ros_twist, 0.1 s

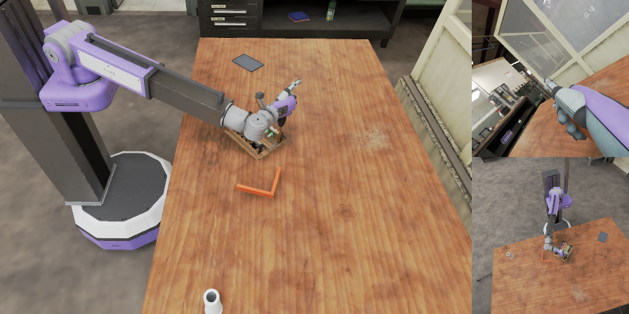R 804 -102 981, -4 99 -9, 100 4 2, 0, tips 65 95 80, 22 31 63, 6 27 63, -11 29 68, -27 37 73. Base. Camera 653 -1021 1655, -1 66 -75, 100 2 0

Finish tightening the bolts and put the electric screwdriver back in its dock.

twist: {linear: {x: -0.006, y: -0.005, z: -0.011}, angular: {x: 0.08, y: -0.01, z: 0.00}}
gripper: {position: 0.000}
thumb: {thumb_x: 0.000, thumb_y: 0.000, thumb_z: 0.000}
index: {index_x: 0.000, index_y: 0.000, index_z: 0.000}
middle: {middle_x: 0.000, middle_y: 0.000, middle_z: 0.000}
ring: {ring_x: 0.000, ring_y: 0.000, ring_z: 0.000}
little: {little_x: 0.000, little_y: 0.000, little_z: 0.000}
cmd_vel: {linear: {x: 0.000, y: 0.000}, angular: {z: 0.00}}
